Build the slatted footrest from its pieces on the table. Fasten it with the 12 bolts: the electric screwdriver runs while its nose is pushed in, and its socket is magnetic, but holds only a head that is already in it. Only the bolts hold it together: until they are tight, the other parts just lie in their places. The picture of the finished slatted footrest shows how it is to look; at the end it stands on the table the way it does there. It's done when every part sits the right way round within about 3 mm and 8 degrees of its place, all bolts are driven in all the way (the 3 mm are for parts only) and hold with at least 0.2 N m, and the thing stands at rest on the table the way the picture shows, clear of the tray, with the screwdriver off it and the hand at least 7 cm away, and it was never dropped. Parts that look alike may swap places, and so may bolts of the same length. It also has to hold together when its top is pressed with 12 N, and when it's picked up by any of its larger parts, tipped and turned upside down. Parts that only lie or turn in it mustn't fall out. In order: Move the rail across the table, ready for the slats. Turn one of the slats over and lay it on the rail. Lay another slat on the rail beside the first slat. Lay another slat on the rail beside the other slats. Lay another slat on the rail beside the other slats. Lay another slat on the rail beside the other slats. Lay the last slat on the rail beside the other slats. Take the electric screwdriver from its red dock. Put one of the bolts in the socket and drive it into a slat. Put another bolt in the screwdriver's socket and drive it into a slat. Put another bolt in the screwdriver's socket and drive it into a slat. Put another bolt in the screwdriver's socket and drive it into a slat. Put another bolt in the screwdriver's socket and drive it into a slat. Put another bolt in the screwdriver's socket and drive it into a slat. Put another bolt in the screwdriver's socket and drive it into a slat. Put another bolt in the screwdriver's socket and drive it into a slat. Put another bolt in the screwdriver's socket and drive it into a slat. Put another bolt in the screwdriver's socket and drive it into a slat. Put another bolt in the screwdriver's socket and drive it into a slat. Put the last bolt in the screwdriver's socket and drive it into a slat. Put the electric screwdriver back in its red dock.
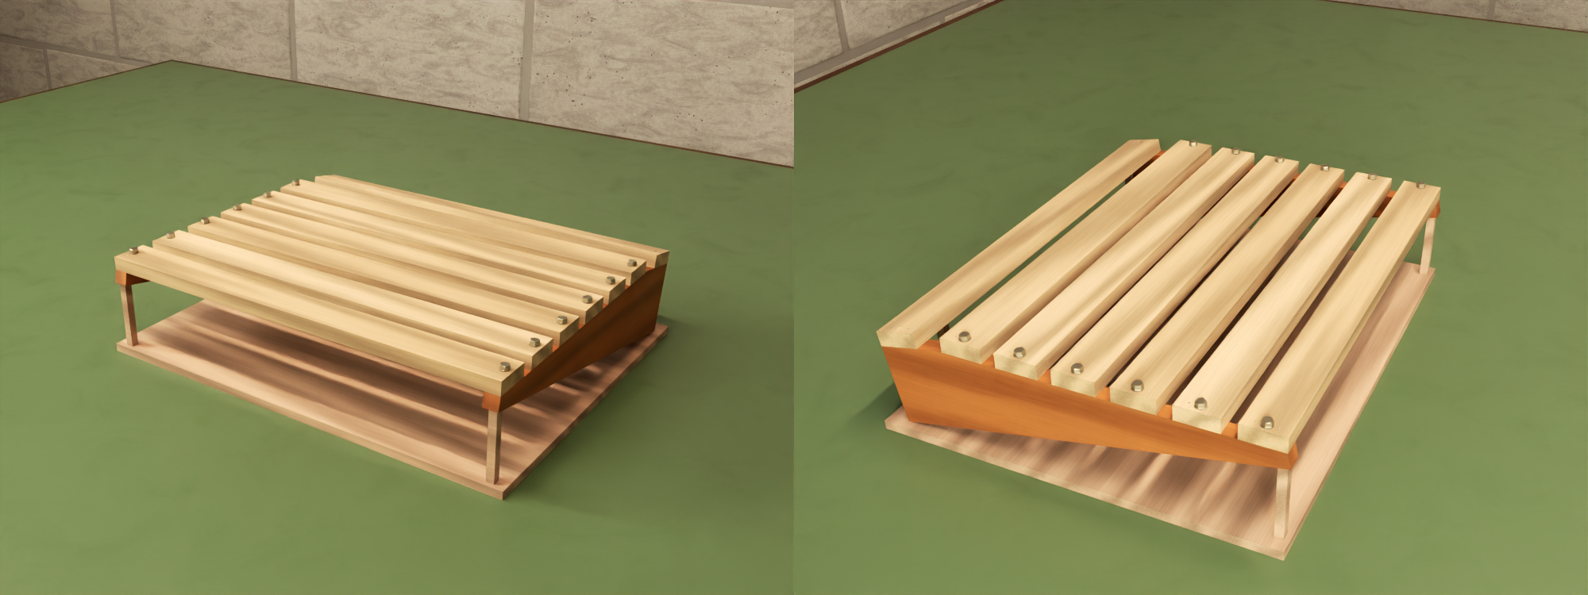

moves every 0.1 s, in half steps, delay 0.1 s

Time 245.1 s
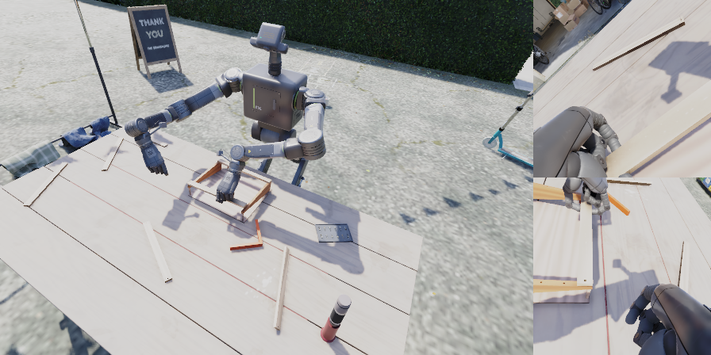C541 R392708496512596524549515414028t517517607i516576608m506544574r490540566l479539560e396672574 L464721464503600496555502584012t517472607i518436608m506455563r490457556l478459551e550647473

L502498500t499497499i501507497
L500498500t499499499i501506497
Lt499500499i501505498m500501501r500500501
Li501504498m500501502r500501502l501500501
Lt500500499i501503499m500501503r500501503l501501502
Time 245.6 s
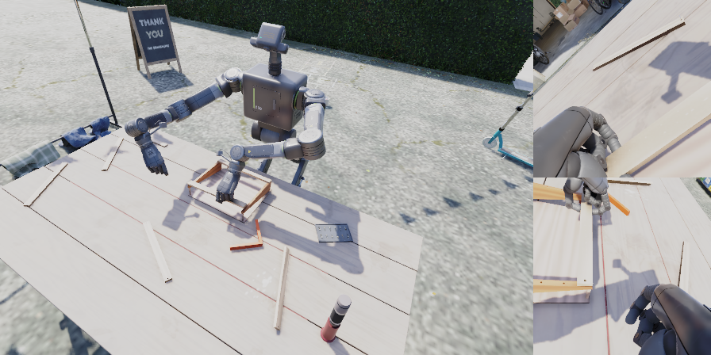C541 R392708496512596524549515414028t517517607i516576608m506544574r490540566l479539560e396672574 L464721464503600496555502584012t517473607i518436608m506455563r490457556l478459551e550647473

Lm500501504r500501503l501501503
Lr500501503l500501503
Lm500500503
L504498499i500502499m500500503r500501502l500501502
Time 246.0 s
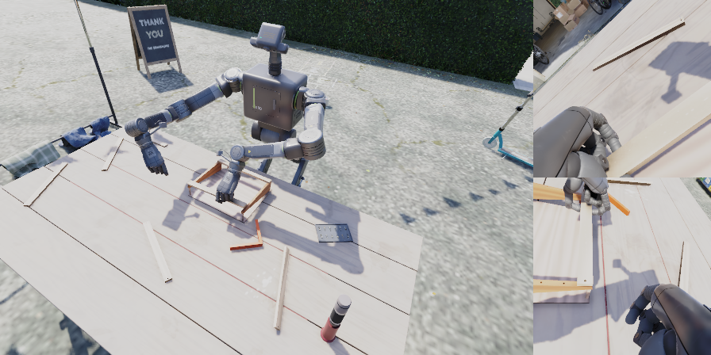C541 R392708496512596524549515414028t517517607i516576608m506544574r490540566l479539560e396672574 L464721464503600496555502584012t517474607i518436608m506456568r490459560l479460555e550647473

L507498498r500501502
L509498496
L512498495m500500501l500500501
L516498494t499500500m500500501r500500501
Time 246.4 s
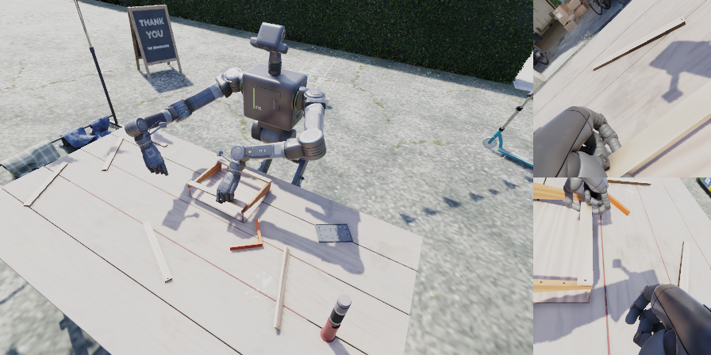C541 R392708496512596524549515414028t517517607i516576608m506544574r490540566l479539560e396672574 L465721463503600496555502584013t517474607i518436608m506456570r490459562l479461556e551647472

L516498492
L516498492m500500501
L512498495i500501500
L509498496t500499500m500500499
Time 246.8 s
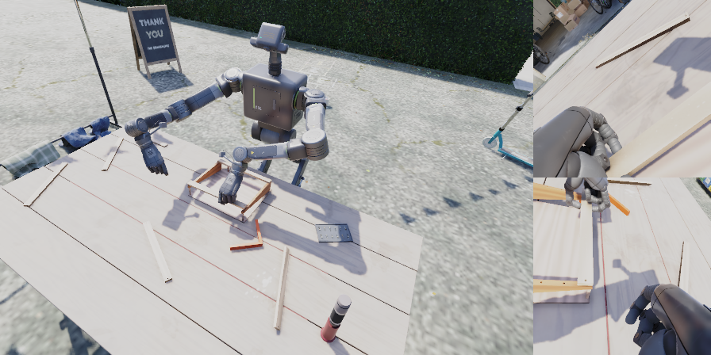C541 R392708496512596524549515414028t517517607i516576608m506544574r490540566l479539560e396672574 L467721462503600496555502584013t517474607i518436608m506456571r490459563l478461557e554647472

L507498498t500501500i500499500m500500499
L507496496t500502500i500498500
L508494494
L510494492
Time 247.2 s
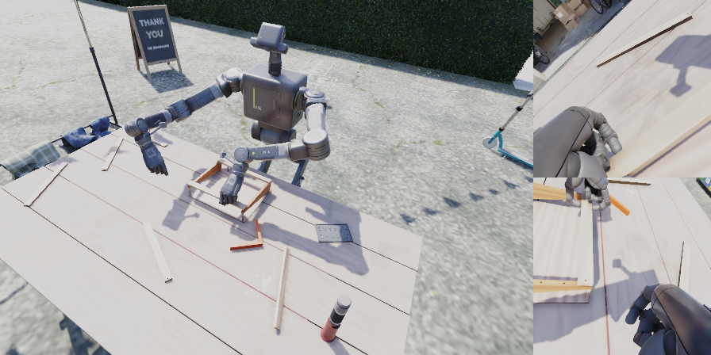C541 R392708496512596524549515414028t517517607i516576608m506544574r490540566l479539560e396672574 L468721460503600496555502584016t517476607i518434608m506456570r490459563l478461557e555647472

L510496494i500499500
L509498496
L508498494
L508498494
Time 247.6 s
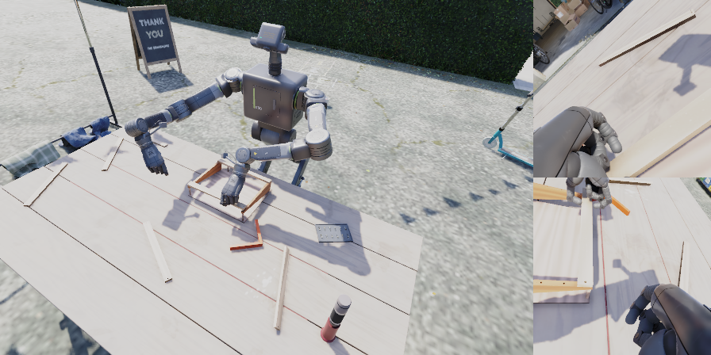C541 R392708496512596524549515414028t517517607i516576608m506544574r490540566l479539560e396672574 L470721459503600496555502584016t517476607i518433608m506456570r490459563l478461557e557647472

L510498494
L510498494m500500501e504492501
L510498494t500499500i500499500m500500502r500500501l500500501
L508496494t500499499m500500503r500500502l500500502
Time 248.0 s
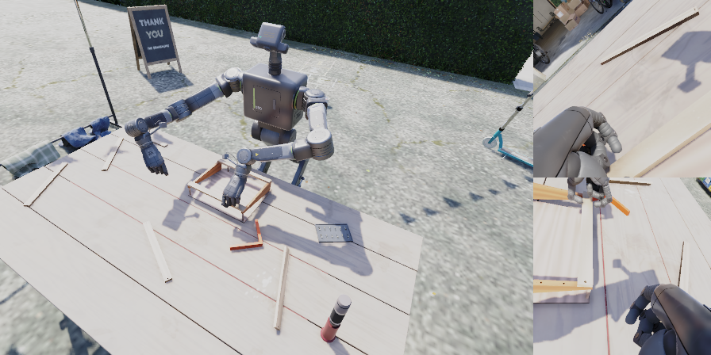C541 R392707496512596524549515414028t517517607i516576608m506544574r490540566l479539560e397671574 L471721458503600496555502584016t517476607i518433608m506456571r490459563l478461557e558646472

L509498496m500500503
L504498501r500500502l501500502
L498498508
L495498511
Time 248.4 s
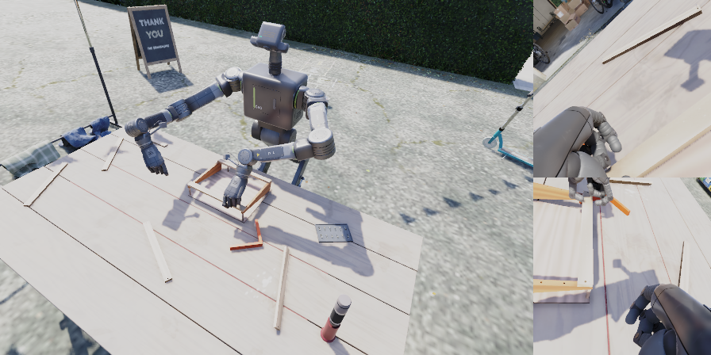C541 R392708496512596524549515414028t517517607i516576608m506544574r490540566l479539560e397671574 L472721457503600496555502584016t517475606i518432608m506456574r490459565l479461559e559646472

L495498511
L495498511
L496498509
L494498509
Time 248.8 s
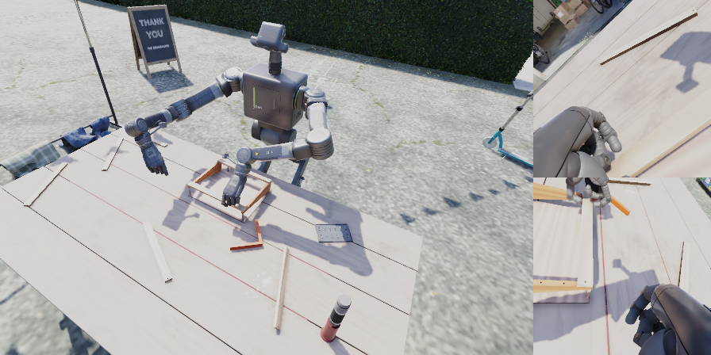C541 R392708496512596524549515414028t517517607i516576608m506544574r490540566l479539560e397671574 L471721459503600496555502584016t517475606i518432608m506456574r490459566l479461560e557646472

L494498509
L494498509
L496496507
L494496507
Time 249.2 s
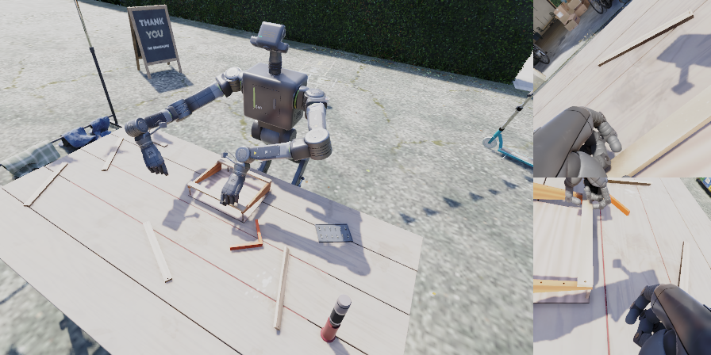C541 R392708496512596524549515414028t517517607i516576608m506544574r490540566l479539560e397671574 L469721461503600496555502584016t517475606i518432608m506456574r490459566l479461560e556646472

L494498507
hold
L501498502
hold
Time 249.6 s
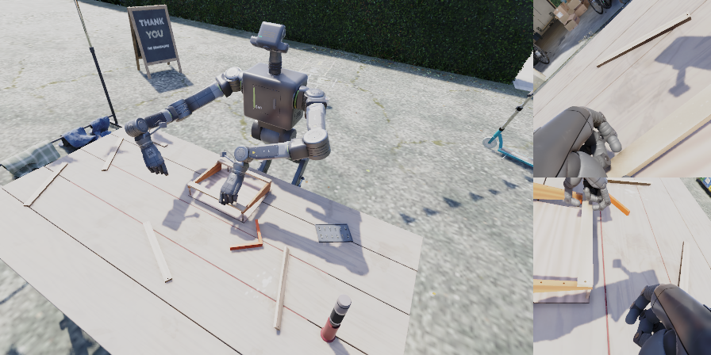C541 R392708496512596524549515414028t517517607i516576608m506544574r490540566l479539560e397671574 L468721462503600496555502584016t517475606i518432608m506456574r490459566l479461560e555647472

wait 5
Lt499502500i499498499
Lt499503500i499496499
hold
Lt500502500
hold
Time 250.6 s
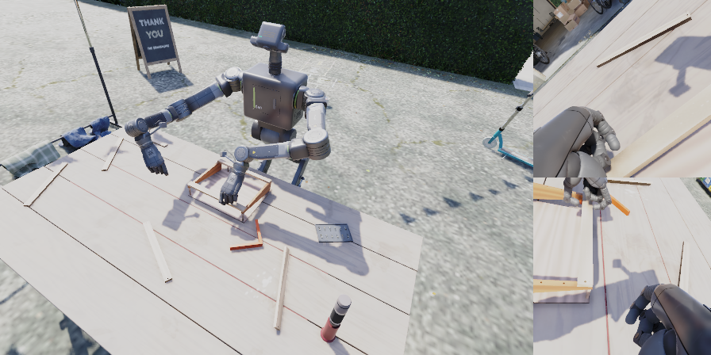C541 R392708496512596524549515414028t517517607i516576608m506544574r490540566l479539560e397671574 L468721462503600496555502584020t516478606i517429607m506456574r490459566l479461560e555647472

L501494502
L501490502
L504480499500502500500
L509472496502502499500
L521464491504508499500
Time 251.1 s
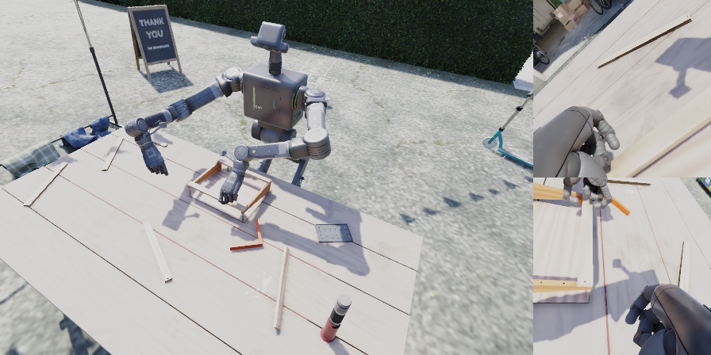C541 R392708496512596524549515414028t517517607i516576608m506544574r490540566l479539560e397671574 L468719462503600496555502584021t517479606i517428607m506456574r490459566l479461560e555646472

L535460482507514498500e548468498
L557464469511522497500
L574472459516528496500
L588482452519532497500
